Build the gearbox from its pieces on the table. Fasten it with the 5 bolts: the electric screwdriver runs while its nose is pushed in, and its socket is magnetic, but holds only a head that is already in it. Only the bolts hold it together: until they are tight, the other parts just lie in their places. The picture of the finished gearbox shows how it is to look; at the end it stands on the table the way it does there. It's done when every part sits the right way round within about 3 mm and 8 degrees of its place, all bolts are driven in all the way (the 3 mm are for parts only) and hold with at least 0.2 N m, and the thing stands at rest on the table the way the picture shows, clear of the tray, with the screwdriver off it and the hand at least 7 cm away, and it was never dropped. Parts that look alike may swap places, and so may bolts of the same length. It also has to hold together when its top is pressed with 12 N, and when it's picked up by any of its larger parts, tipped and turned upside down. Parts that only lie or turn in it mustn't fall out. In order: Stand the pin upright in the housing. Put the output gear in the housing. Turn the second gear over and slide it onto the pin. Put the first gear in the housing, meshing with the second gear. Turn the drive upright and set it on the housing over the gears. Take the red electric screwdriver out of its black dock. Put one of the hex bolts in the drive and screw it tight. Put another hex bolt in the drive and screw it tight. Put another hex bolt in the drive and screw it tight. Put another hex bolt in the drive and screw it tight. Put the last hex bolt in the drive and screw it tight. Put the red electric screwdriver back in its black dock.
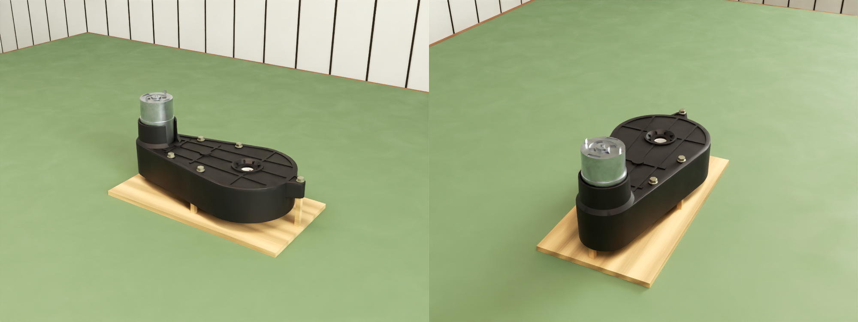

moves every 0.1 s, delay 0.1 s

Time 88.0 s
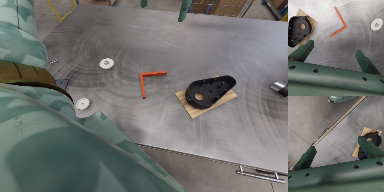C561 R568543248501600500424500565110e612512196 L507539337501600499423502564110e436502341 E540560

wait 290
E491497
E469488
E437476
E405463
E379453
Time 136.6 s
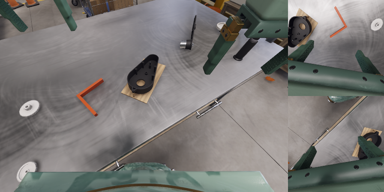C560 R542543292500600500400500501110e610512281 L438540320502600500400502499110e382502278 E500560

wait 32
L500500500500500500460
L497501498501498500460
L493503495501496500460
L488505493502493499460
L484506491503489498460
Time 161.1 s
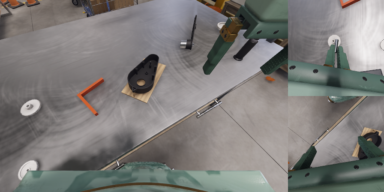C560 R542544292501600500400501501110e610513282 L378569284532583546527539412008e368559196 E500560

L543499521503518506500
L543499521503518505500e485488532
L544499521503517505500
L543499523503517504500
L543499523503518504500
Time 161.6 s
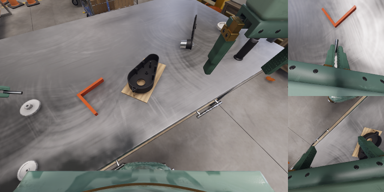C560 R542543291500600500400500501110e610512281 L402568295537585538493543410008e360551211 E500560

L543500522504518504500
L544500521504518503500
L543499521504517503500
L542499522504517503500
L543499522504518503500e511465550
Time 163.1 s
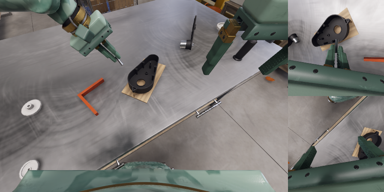C560 R542545292501600500400501501110e610513282 L474571331549587510418550472008e386515288 E500560

L539512520505517499500
L535516518506516499500
L530516516505514498500
L523513513504511498500
L517511510503508499500
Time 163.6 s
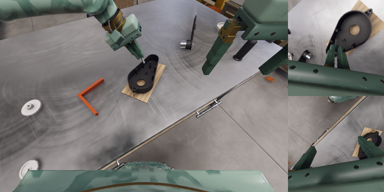C560 R542545292500600500400500501110e610513282 L494578341552585502415552503008e404524301 E500560

L511507507506510499500
L504503503510516499500
L500500501515524500500
L500499500520533500500e499509502
L500499500523537500500
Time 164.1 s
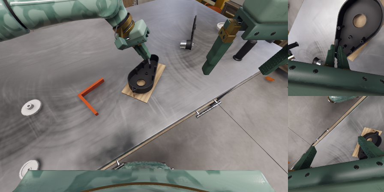C560 R542545292500600500400500501110e610513282 L499581344553585500421550535008e409530304 E500560

L500499500523538500500
L499499500523539500500
L500500499523539500500
L500500500521535500500
L500499500518528500500
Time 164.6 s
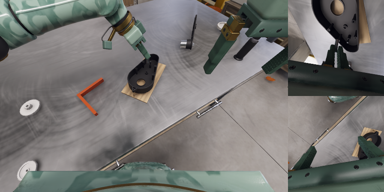C560 R542543291500600501400500501110e610512281 L499580343553585499471519594008e409536304 E500560

L500500500512519499500
L500503499
L500507499501502500500
L500509499
L500511499e500503500
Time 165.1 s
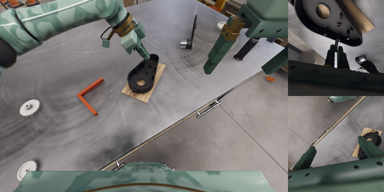C560 R542543291500600500400500501110e610512281 L499582343553585499501501600008e409540304 E500560

L500511499
L500510500
L500508500
L500505500
hold
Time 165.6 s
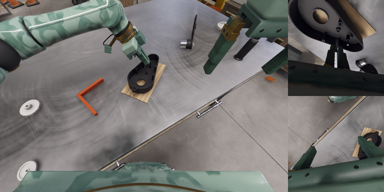C560 R542543291500600500400500501110e610512281 L500587343553585499501501600008e409543304 E500560

hold
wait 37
L500501499
L500502500500500501500
L499504500
L499504499500500501500
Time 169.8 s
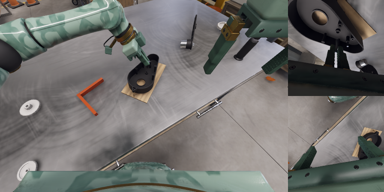C560 R542543291500600500400500501110e610512281 L499589343553585499500501600008e410543304 E500560

L500505498501500501500
L501505498501500501500
L500505499500500501500
L499504499500500502500
L500504499
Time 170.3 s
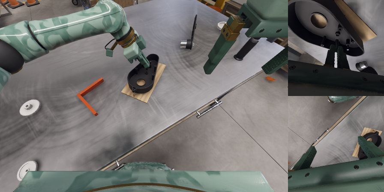C560 R542543291500600500400500501110e610512281 L499592343551586499500501600008e410544304 E500560

L500503499500501501500
L500504499500501501500
L500504499
L500504499
L500503499
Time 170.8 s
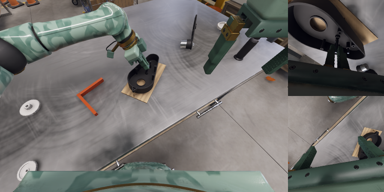C560 R542543291500600500400500501110e610512281 L499594342549587499501501600008e411545304 E500560

L500502499
L500502499500500501500
hold
hold
L501501499
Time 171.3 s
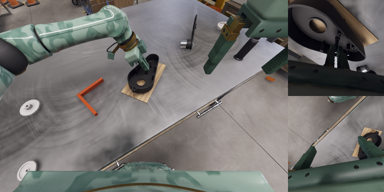C560 R542543291500600500400500501110e610512281 L499596342549587499501501600008e411546304 E500560

L502501499
L501501499500500496500
L499499499500500491500
L497499499500500489500
L497500500500500489500
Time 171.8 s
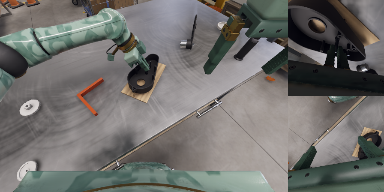C560 R542543291500600500400500501110e610512281 L500596342554584499501500600008e409548303 E500560

L498501500500500489500
L498501500500500491500
L498501500500500494500
L498501500
L498502499
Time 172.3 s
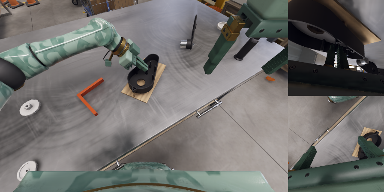C560 R542543291500600500400500501110e610512281 L499596342568573499501500600008e403556299 E500560

hold
hold
L500500500
hold
L500500500500500500515
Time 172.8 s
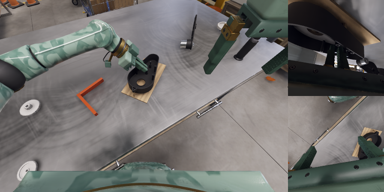C560 R542543291500600500400500501110e610512281 L498597342568573499501500600008e403556298 E500560

L500500500500500500512
L500499499
L500497499
L500494499
L500490500
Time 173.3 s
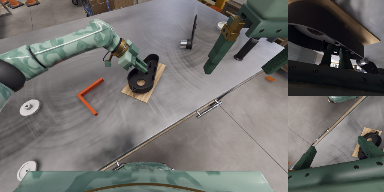C560 R542543291500600500400500501110e610512281 L498597342568573499501501600020e403556298 E500560

L500487501
L500486500
L500486500
L500488500
L500491500
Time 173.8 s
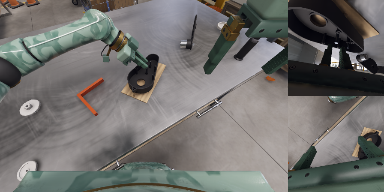C560 R542543291500600500400500501110e610512281 L498590343568573499501500600020e402553299 E500560

L500494499
L500497499
hold
hold
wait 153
B501496503
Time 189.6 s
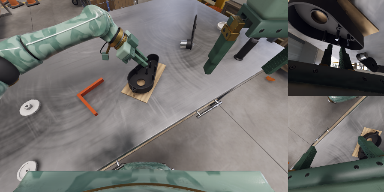C560 R542543291500600500400500501110e610512281 L498588343568573499501501600020e402552299 E500560

B503488507
B505480512
B506472517
B508465521
B511458526
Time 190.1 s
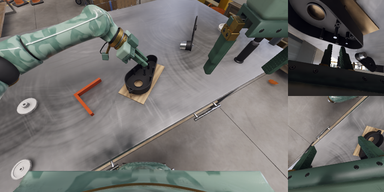C560 R542543291501600500400501501110e610512281 L498588343569573499501501600020e403552299 E500560

B512452530
B513446533
B515441535
B517438538
B517435540
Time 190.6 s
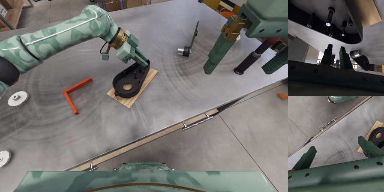C560 R542543291500600500400500501110e610512282 L498588343569573499501500600020e403552300 E500560

B517434540
B518433541
B518433541
B517435540
B516438538
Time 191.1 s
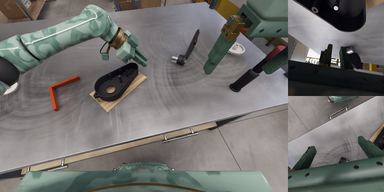C560 R542543291500600500400500501110e610512281 L498588343568573499501500600020e402552299 E500560

B515441536
B514446533
B513451530
B511457526
B508464522
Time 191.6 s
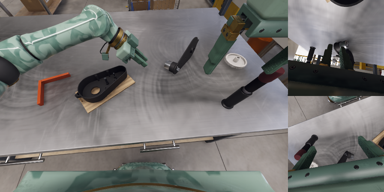C560 R542543291500600500400500501110e609512281 L498588343568573499501501600020e402552299 E500560

B507471517
B505479513
B503487508
hold
hold
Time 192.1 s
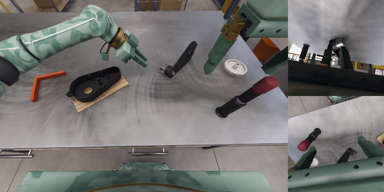C560 R542543291500600500400500501110e609512281 L498588342568573499501501600020e402552299 E500560

hold
hold
hold
hold
hold
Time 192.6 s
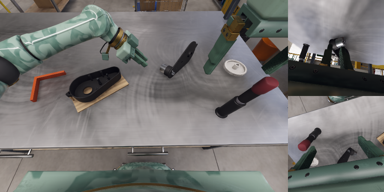C560 R542543291500600500400500501110e610512281 L498588343568573499501501600020e402552299 E500560

hold
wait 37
R504501503500503500500 L500493500500500501500
R508503507500506500500 L499486500500500503500
R514506512500509500500 L496480498500500505500
R518508516500511500500 L492478496500500507500
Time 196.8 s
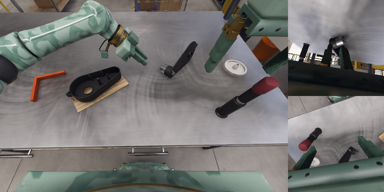C560 R544544293500600500400500505110e611513280 L498585343567574499501501600020e403549300 E500560

R523510520500514500500 L485478493500500509500
R526511523501517500500 L478479490500500510500
R527512524501518499500 L471485486500500510500
R528513525501518499500 L464492483500501511500
R528513526501518500500 L459497480500501511500
